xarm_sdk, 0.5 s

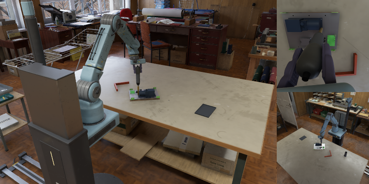R 554 14 970, -17 -20 -97, -76 65 0, 34. Base. Camera -697 -812 1543, 75 49 -44, 53 -85 -2
arm.set_servo_cartesian([554.2, 13.5, 969.6, 179.9, -15.2, -130.3])
arm.set_gripper_position(406)
base.move(0.0, 0.0, 0.0)

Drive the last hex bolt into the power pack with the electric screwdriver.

arm.set_servo_cartesian([554.1, 13.6, 962.0, 179.7, -15.0, -130.3])
arm.set_gripper_position(232)
